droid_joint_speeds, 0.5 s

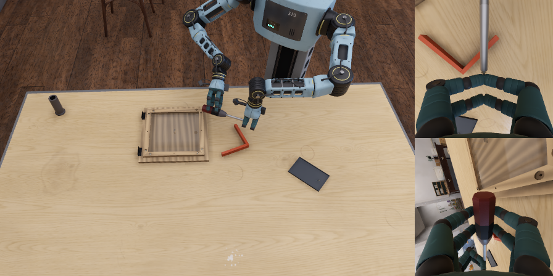R joints 40 47 -68 118 4 -49 -113, 542 -80 865, 80 34 -50, -50 -10 -86, 25, tips 18 -20 131, 19 21 130, -19 22 130, -19 -20 130. L joints 80 28 -90 86 82 -85 71, 507 96 853, 0 0 -100, -98 -21 0, 0, tips 19 4 108, 19 -5 108, -19 -5 109, -19 5 109. Torso joints 658. Base. Camera 1363 443 1995, -49 -33 -81, -57 82 1

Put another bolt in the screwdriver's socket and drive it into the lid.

[0.00, -0.05, -0.01, -0.01, -0.02, -0.04, 0.00, 0.91, 0.000, 0.000, 0.000, 0.000, 0.000, 0.000, 0.000, 0.000, 0.000, 0.000, 0.000, 0.000, 0.00, 0.00, 0.00, 0.00, 0.00, 0.00, 0.00, 1.00, 0.000, 0.000, 0.000, 0.000, 0.000, 0.000, 0.000, 0.000, 0.000, 0.000, 0.000, 0.000, 0.000, 0.000, 0.000, 0.000]
